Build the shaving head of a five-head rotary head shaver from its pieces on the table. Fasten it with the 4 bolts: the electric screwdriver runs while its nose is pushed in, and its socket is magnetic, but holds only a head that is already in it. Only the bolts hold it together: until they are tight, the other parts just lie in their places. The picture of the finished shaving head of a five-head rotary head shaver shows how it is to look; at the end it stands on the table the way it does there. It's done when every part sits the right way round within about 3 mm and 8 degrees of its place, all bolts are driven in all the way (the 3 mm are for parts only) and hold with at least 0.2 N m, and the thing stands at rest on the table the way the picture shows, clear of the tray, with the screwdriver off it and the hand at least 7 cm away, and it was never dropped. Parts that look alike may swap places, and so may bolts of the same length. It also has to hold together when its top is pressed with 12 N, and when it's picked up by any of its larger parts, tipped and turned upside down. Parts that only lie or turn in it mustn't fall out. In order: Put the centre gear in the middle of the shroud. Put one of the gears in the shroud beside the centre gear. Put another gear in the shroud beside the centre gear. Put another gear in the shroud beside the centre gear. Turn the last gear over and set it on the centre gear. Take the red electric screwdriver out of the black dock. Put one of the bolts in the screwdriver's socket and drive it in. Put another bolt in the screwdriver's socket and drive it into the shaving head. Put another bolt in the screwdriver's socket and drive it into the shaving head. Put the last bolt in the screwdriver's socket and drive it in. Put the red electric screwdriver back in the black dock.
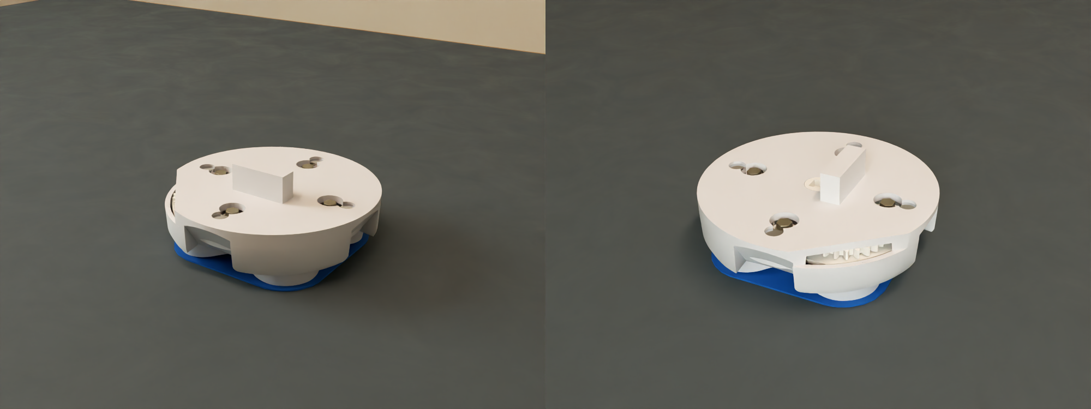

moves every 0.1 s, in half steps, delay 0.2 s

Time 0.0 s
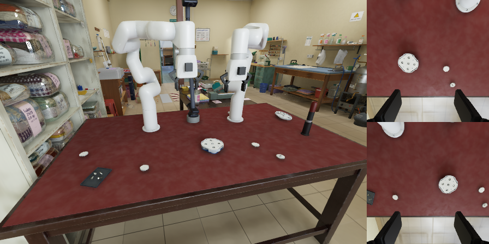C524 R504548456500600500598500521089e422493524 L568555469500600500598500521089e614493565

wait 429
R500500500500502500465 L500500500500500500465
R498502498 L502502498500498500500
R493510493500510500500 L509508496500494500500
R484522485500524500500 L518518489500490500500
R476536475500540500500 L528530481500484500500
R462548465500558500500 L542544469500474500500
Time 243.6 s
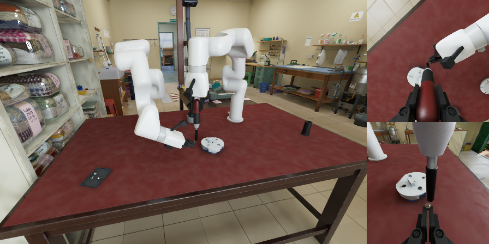C524 R509614435587546519521500402003e440501484 L514565435500600500409500543031e577505520

L496502501
hold
L500500500
hold
hold
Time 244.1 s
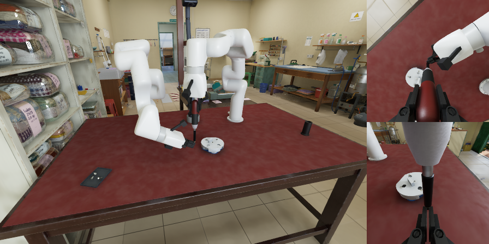C524 R509614435587546519521500402003e440501484 L513566435500600500410500543031e577505520

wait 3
L500500500500498500500
L500502498500486500500
L500504500500472500500
L500504500498464500500
L500504500498464500500
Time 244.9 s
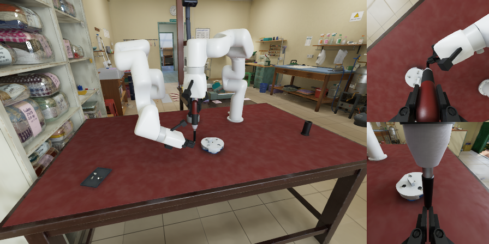C524 R509614434587546519521500402003e440501484 L513566435500600501407500536031e577505520

L500504498500462500500
L502502498500462500500
L500502500498462500500
R500496500 L498502500498462500500
L500502498500464500500
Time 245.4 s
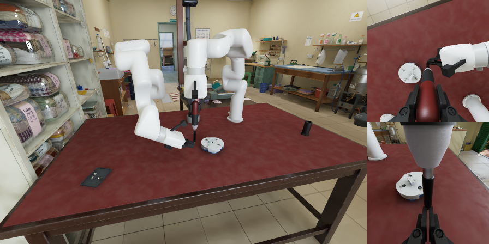C524 R509614435587546519521500402003e440501484 L513566435500600500400500497031e576505521

L502502498500464500500
L500502500498462500500
L500502500498462500500
L500502498498462500500
L500500498500462500500
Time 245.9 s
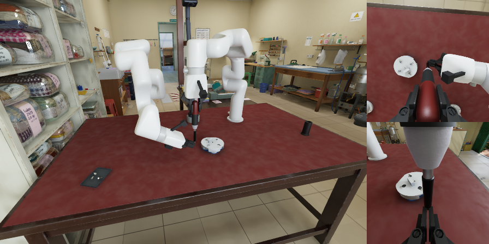C524 R509614435587546519521500402003e440501484 L513566435500600500406500466031e575505521

L500500500500462500500
L500500500498464500500
L500500500498464500500
L500500500500466500500
L500502498500486500500
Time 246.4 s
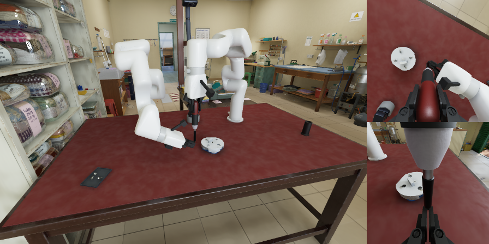C524 R509614435587546519521500402003e440501484 L513566435500600500424500435031e575505522

L500500500498514500500
L500500500498518500500
L500500498500508500500
hold
hold
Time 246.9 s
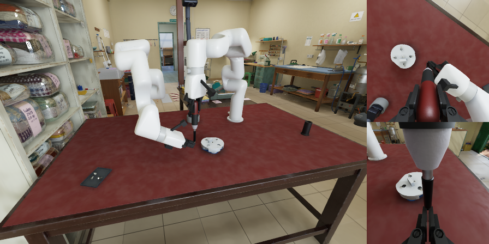C524 R509614435587546519521500402003e440501484 L513566435500600500426500433031e575505522

Le509498496
hold
L502500498
hold
L500500500498498500500
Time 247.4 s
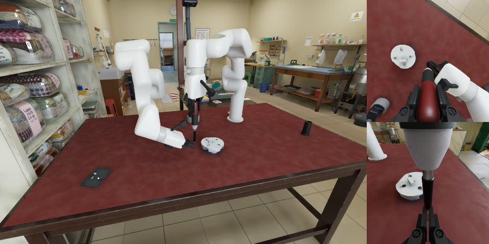C524 R509614435587546519521500402003e440501484 L513566435500600501426500433031e576505521

L500500500498500500500
L500500500498512500500
L500500500500516500500
L500500500500506500500
L500502500500490500500
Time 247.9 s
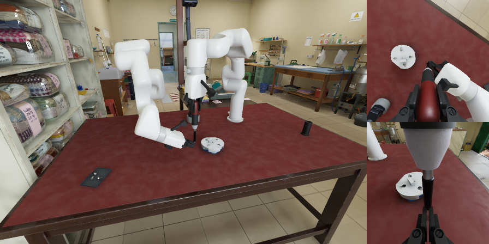C524 R509614435587546519521500402003e440501484 L513566435500600500422500438031e576505521

L500502500498478500500
L500500500498480500500
L500500498500498500500
L500500498500510500500
hold
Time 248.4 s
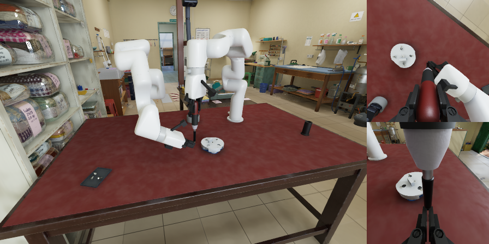C524 R509614435587546519521500402003e440501484 L513566435500600500428500430031e576505521

L500500500498504498500
hold
hold
hold
hold
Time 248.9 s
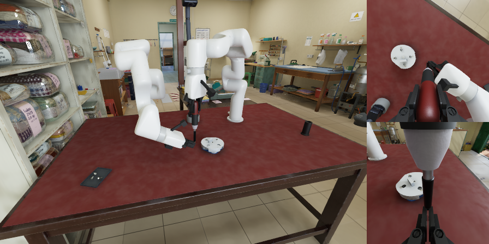C524 R509614435587546519521500402003e440501484 L513566435500600500425500433031e576505521

hold
L502502500498510500500
L502502500498526500500
L500500498500536500500
L500500498500538498500
L500502500498536498500
L500502502498536500500
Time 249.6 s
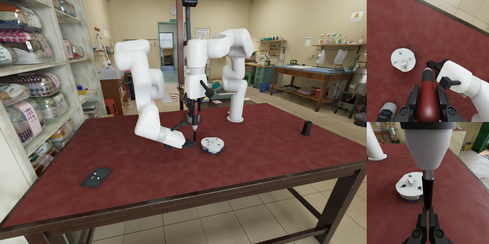C524 R509614435587546519521500402003e440501484 L513566435499600501413500450031e576505520

L502500500498536500500
L500500500498536500500
L498500500498538498500
L500500500500538500500
L502502498500536500500
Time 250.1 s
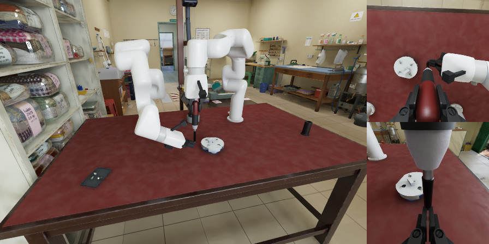C524 R509614435587546519521500402003e440501484 L513566435500600500401500483031e577505520

L500500498498536500500
L498500500498538498500
L502500500498538500500
L502502500498536500500
L500500500500536500500
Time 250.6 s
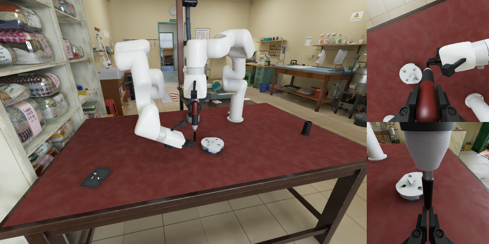C524 R509614435587546519521500402003e440501484 L513566435500600500402500519031e578505520

L500502500500538498500
L500502500498536500500
L500500500498516500500
L500500498500488500500
L500496498500480500500
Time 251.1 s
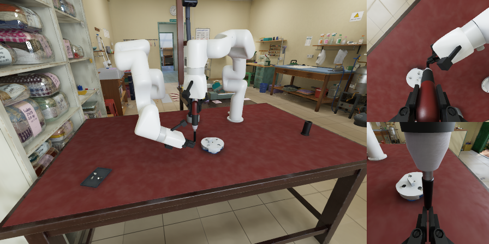C524 R509614435587546519521500402003e440501484 L513567435500600500413500550031e579505519

hold
hold
hold
L500498500e507500495
hold
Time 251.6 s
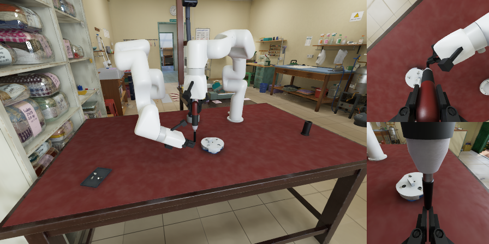C524 R509614435587546519521500402003e440501484 L513567435500600501409500542031e579505519

hold
hold
L500498500498500498500
hold
hold
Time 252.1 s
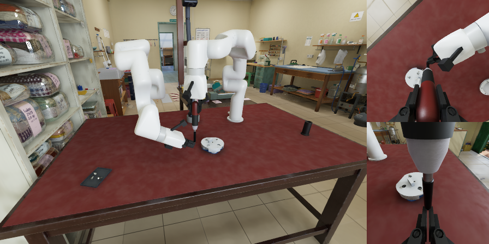C524 R509614435587546519521500402003e440501484 L513567435500600500409500542031e579505519

hold
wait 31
R500502500500500500506
hold
hold
L498496502
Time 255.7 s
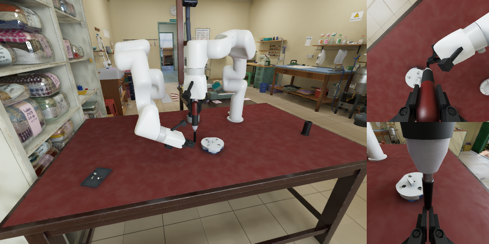C524 R509614435587546519521500402005e440501484 L513567435500600500409500542031e579505519

hold
R498500500
R492500497 L500496500
R481504494 L502492502
R469506492500500502500 L503490507
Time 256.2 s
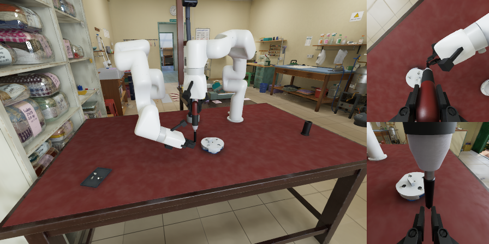C524 R509614435587546519521500402012e440501484 L513567435501600500409501542031e579505519

R453506490501502508500 L511488516
R440500485503504519500 L523490529
R426488483504506533500 L539496546
R418476479504508547503 L548502561502500500500
R411470476502512559503 L555510569
